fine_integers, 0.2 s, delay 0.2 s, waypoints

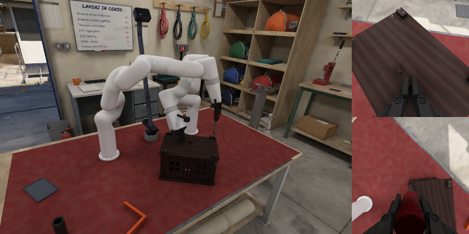R 439 192 368, 23 22 -95, 70 -71 0, 36. L 374 6 207, 58 10 -81, 18 -98 0, 7. Camera 1110 -556 762, -74 52 -42, 55 83 5
43851,19241,36832,-27624,-11265,-4505,3631,37369,621,20704,-29239,-2578,-9539,720

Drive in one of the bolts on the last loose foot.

44071,19574,36432,-27683,-11260,-4480,2668,37298,612,20609,-29294,-2345,-9529,859
